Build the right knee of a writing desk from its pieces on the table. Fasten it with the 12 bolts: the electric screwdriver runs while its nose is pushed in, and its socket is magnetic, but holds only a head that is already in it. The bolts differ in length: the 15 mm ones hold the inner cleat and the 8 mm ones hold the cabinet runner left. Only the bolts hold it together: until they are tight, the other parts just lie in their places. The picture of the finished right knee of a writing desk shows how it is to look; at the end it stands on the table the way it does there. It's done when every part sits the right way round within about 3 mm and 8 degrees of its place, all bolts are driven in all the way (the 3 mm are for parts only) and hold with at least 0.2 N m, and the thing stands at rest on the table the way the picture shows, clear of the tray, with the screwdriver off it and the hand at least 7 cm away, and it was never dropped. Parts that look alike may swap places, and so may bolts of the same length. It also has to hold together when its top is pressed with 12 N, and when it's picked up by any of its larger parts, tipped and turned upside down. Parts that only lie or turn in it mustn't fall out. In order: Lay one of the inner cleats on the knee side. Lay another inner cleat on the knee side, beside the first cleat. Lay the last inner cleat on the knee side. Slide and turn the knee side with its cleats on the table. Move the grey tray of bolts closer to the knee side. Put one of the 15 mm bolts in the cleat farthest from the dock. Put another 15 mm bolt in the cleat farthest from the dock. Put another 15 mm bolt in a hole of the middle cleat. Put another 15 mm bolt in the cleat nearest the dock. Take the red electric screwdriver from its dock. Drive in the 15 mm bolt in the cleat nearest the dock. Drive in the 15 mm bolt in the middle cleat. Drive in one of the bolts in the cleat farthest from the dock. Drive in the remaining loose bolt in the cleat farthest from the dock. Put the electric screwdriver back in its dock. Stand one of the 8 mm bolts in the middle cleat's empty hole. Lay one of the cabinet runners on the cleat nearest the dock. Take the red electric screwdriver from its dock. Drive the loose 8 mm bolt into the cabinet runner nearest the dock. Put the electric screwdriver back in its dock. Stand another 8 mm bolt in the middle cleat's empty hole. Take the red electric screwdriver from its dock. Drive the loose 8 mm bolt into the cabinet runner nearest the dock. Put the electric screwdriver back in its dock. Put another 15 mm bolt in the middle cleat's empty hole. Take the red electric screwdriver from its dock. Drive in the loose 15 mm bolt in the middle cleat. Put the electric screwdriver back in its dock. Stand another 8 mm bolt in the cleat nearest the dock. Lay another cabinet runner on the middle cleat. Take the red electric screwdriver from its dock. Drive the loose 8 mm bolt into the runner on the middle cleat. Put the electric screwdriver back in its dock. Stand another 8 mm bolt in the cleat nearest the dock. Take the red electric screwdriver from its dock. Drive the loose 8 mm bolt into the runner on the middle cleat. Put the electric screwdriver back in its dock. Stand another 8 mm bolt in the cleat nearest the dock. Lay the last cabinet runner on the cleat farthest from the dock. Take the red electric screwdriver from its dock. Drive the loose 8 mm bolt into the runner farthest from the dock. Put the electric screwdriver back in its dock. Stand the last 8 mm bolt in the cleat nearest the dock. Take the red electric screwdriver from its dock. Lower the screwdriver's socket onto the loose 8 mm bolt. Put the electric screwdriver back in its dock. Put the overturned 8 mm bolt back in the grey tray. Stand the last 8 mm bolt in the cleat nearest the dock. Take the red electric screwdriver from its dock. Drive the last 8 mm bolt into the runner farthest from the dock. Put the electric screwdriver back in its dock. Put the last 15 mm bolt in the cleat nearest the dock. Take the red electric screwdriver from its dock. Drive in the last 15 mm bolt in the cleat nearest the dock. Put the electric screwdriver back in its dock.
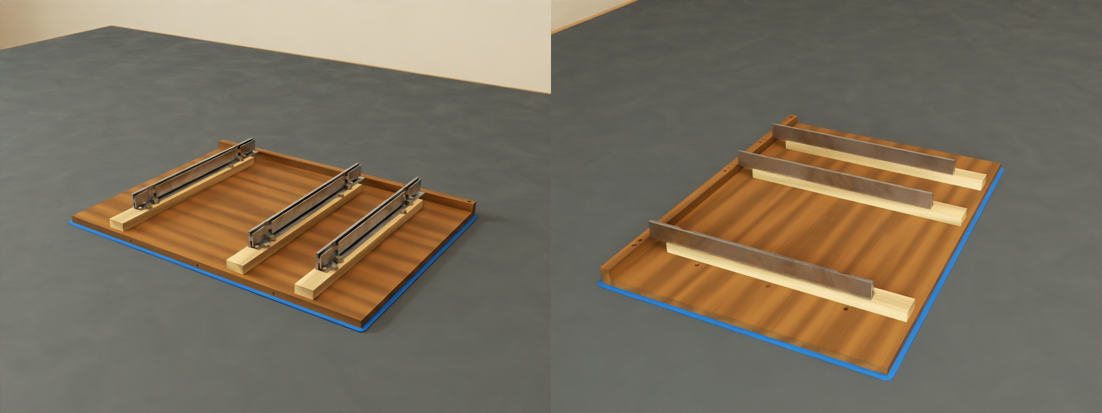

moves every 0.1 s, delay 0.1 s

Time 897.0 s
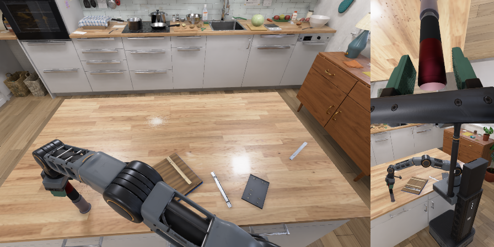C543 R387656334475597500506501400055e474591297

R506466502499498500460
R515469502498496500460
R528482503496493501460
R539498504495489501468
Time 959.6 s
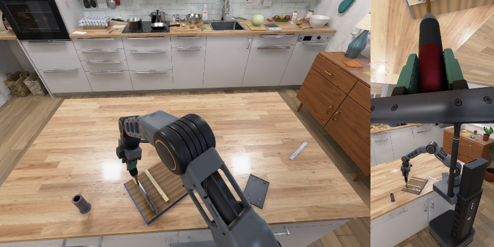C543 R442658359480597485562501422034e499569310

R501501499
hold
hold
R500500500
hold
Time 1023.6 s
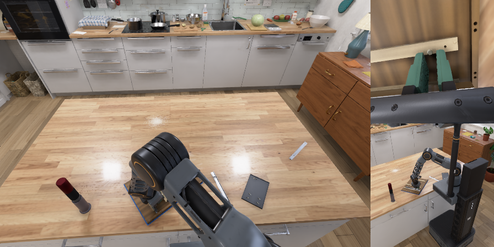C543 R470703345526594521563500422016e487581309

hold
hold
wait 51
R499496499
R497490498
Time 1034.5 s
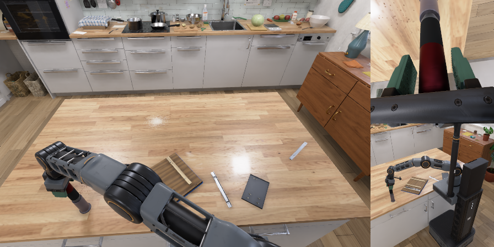C543 R386660334474597499506500400053e473594297

R500500500500501500460
R500500500500500500460
R500499500500499500460
R501499500500500500460
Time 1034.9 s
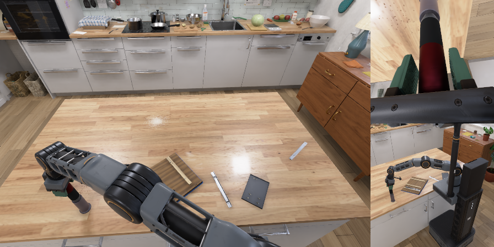C543 R386660334474597499505500400047e473594297

R501500500500500500465
hold
hold
hold
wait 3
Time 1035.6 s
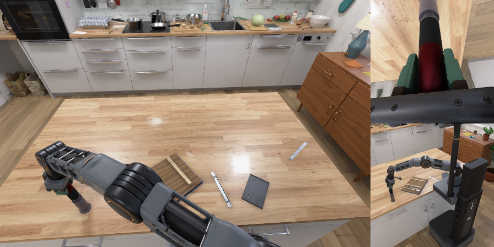C543 R386660334474596498506500400034e473594297

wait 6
R500496501
R501487501
R501475501
R501465499
R500461499
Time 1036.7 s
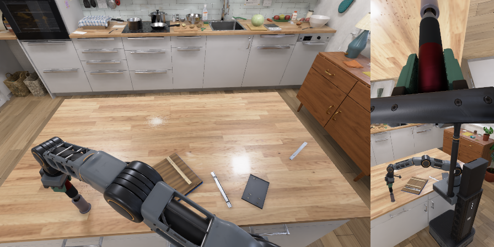C543 R386654335474597499506500400034e473592297

R500461500
R501463501501499501500
R501463500502498502500
R505465499502496502500
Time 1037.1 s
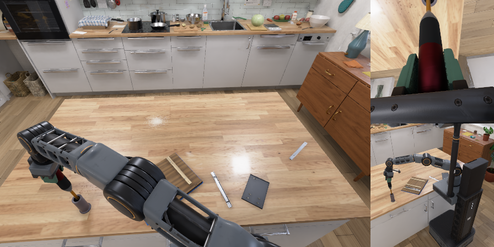C543 R387638335473596499507501400034e475587296

R512468501502494502500
R524478505501492500500
R538492506499490497500
R547505506498489495500
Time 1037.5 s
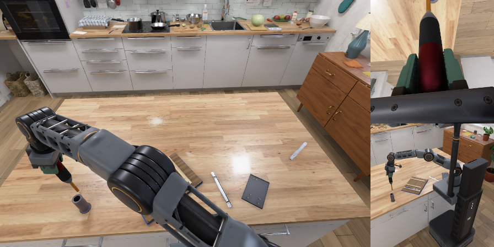C543 R394627336472596498517503402034e481577295

R550510507498488495500
R550512507499487496500
R548511508499486498500
R547510507499486499500
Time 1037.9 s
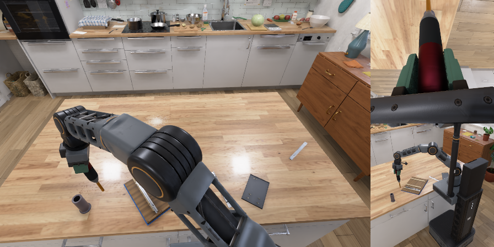C543 R415631339479597492535500406034e492564295

R549510507499487500500
R549510506500488500500
R550510507500489501500
R550510508500490501500
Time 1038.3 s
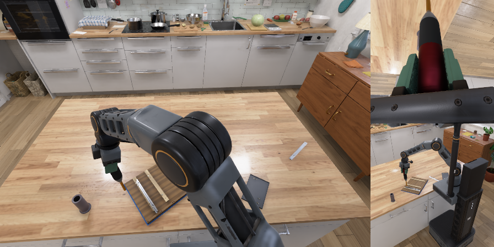C543 R433636341480597488551500414034e503556296

R550510509500492501500
R549510509501494501500
R548509508500496501500
R545511507
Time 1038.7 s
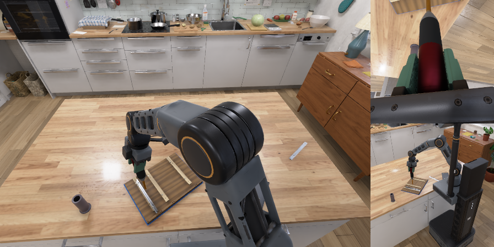C543 R458641346479597486562502421034e513551296

R540517506499499500500
R529521504498500499500
R514520502
R503514501
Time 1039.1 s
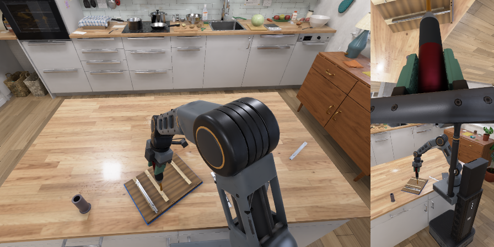C543 R472648348479596484563501422034e518550298

R500506500
hold
R500499500
hold
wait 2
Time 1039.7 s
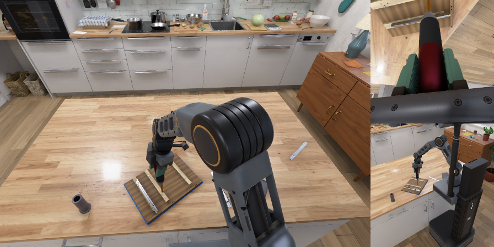C543 R473652348479596483562500422034e517551300

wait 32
R500500499
R498501497
R497502496
R498503497
R499503499
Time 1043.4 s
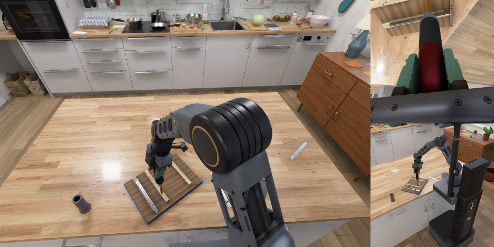C543 R472653347479596483562500422034e517551300

R500503500
R501502501
hold
R501500500
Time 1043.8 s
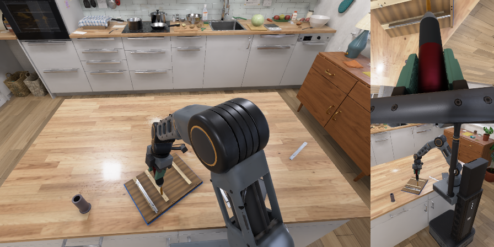C543 R472655347479596483562500422034e516552300

R500500500
R500500500
hold
hold
hold
